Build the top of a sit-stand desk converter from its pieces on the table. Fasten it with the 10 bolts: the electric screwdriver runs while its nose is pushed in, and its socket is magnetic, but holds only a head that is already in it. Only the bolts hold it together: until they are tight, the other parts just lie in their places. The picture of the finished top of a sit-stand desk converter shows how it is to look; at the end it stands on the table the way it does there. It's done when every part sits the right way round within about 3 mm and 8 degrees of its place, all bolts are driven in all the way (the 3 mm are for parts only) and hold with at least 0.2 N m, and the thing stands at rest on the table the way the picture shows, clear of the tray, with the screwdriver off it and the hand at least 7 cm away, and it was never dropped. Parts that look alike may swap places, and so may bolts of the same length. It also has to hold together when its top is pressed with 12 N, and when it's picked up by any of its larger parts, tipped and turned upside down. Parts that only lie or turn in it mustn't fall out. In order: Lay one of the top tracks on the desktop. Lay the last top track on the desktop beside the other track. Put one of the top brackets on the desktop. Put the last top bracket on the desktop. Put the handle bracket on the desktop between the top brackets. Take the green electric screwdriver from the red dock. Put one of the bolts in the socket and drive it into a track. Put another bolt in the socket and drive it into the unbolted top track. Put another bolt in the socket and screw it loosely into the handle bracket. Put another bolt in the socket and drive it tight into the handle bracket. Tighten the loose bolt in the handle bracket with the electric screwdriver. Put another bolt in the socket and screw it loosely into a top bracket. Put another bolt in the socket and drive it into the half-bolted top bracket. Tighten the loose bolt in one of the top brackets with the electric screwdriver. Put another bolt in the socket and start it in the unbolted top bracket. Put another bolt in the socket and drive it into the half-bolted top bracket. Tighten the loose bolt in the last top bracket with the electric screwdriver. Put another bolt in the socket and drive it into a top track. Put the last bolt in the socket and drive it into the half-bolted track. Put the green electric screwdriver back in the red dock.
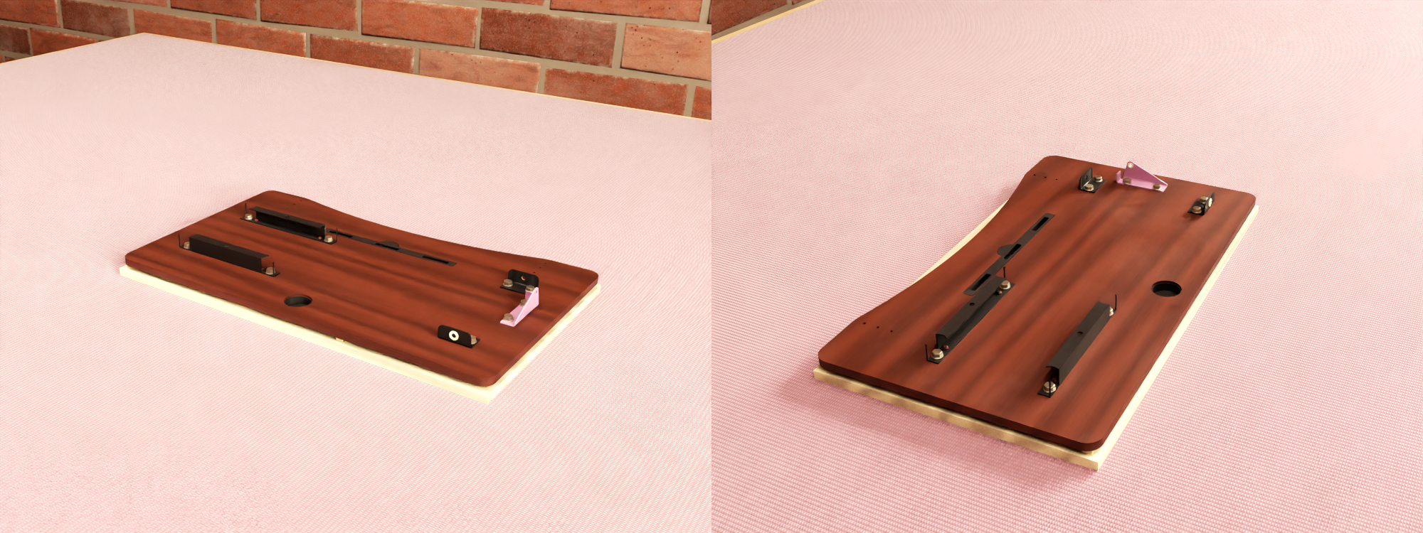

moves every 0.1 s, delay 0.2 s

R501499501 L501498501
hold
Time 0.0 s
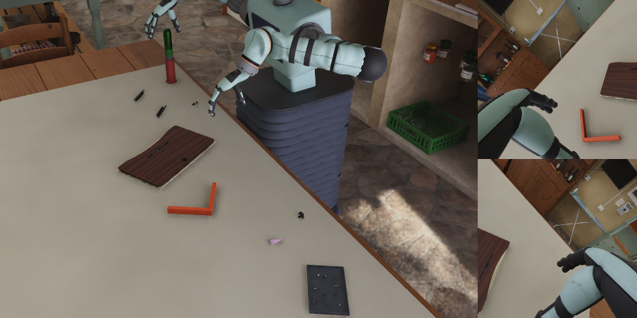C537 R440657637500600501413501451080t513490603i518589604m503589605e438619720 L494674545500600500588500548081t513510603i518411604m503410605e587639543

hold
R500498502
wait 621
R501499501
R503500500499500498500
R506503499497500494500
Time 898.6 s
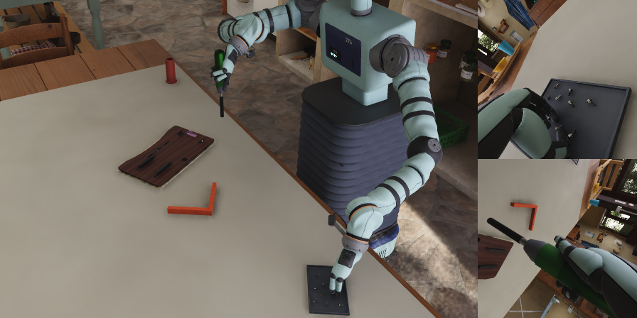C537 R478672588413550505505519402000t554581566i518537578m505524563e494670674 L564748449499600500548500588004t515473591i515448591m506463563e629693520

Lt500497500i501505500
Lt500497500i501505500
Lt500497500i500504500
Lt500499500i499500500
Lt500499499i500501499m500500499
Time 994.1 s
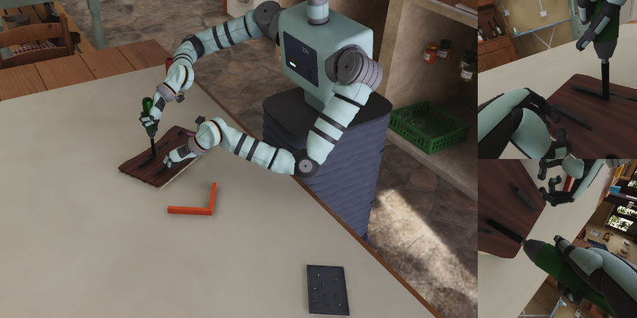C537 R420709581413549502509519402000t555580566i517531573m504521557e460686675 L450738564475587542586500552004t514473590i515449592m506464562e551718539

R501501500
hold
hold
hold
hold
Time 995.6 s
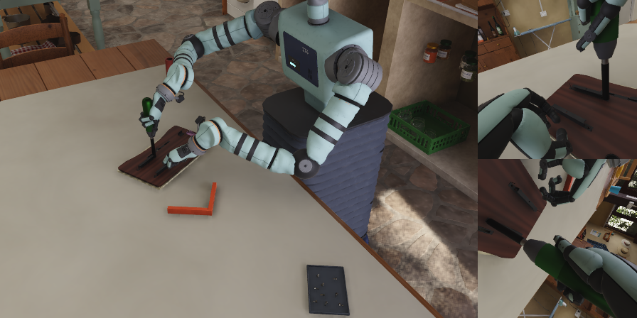C537 R420709581413549502509519402000t555580566i517531573m504521558e460686675 L450738564475587542586500552004t514473590i515449592m506464562e551718539

hold
hold
hold
R501481500
R501420499e486457493
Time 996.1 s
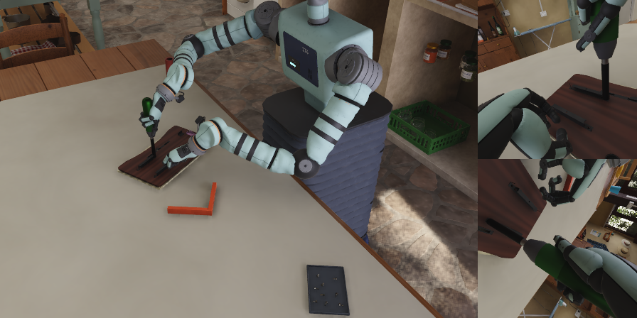C537 R420709581413549502509519402000t555580566i517531573m504521558e460686675 L450738564475587542586500552004t514473590i515449592m506464562e551718539

R502400499
R504489500
R502567500
R500554501
R501513501
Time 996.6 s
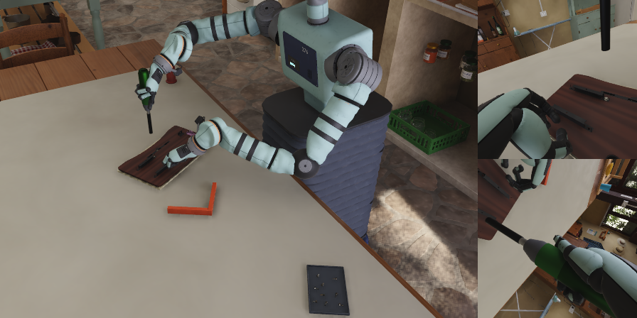C537 R420689581413549502509519402000t556580566i517531573m504522558e456675674 L450738564474587542586500552004t514473590i515449592m506464562e552718539

hold
hold
R503497500
hold
hold
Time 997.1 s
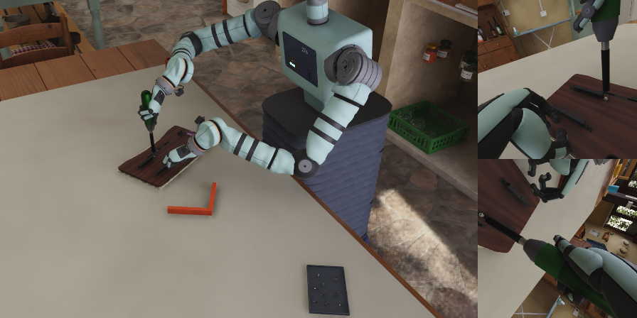C537 R420703581413548502509519402000t556580566i517531573m504522558e459683675 L450738564475587542586500552004t514473590i515449592m506464562e552718539

hold
hold
hold
hold
hold
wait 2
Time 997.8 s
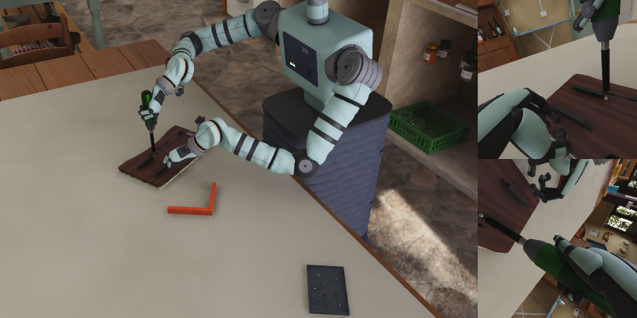C537 R420703581413548502509519402000t556580566i517531573m504522558e459683675 L450738564475587542586500552004t514473590i515449592m506464562e552718539

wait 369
R501497500 L502493499
R501496500 L504488497500501501500
R502496500 L509484492499502501500
R502495500 L515483486498503500500
R503494500 L522486478496506501500
R503492500 L527490471495507501500
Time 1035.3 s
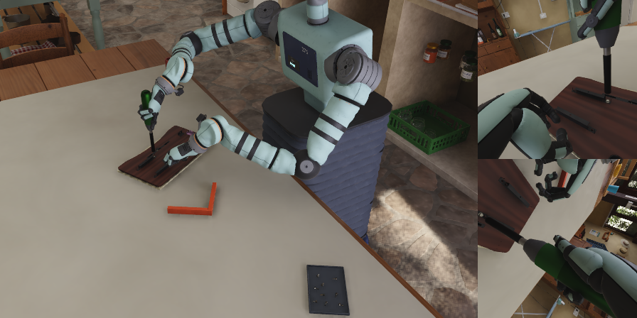C537 R420703581413548502509519402000t556580566i517531573m504522558e459683675 L451734562474587542586501550004t514473590i515449592m506464562e553718537

R504490499 L531494467495508501500
R505489499 L532496466494509501500
R506488499499499499500 L533498465494509501500
R507487499 L533499465495509501500
R508485498 L532499466495509501500
